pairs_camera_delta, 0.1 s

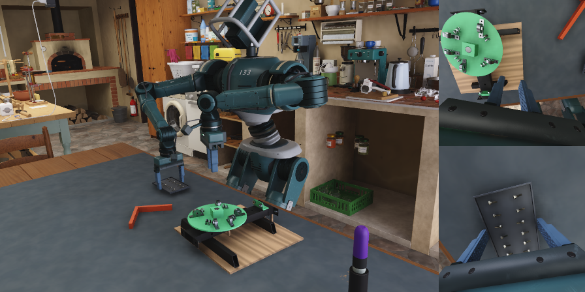R -201 152 1528, 5 96 28, -79 21 -57, 96. L -21 65 1177, 4 96 27, -29 -25 92, 29. Base. Camera 584, -5 -96 -28

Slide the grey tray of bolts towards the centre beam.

R: position x=+21 y=+2 z=-17 rotation rx=-0.2 ry=+0.0 rz=-0.1 grip=-10 | L: position x=+0 y=+0 z=+0 | base forward=+0 left=+0 turn_left=+0.0
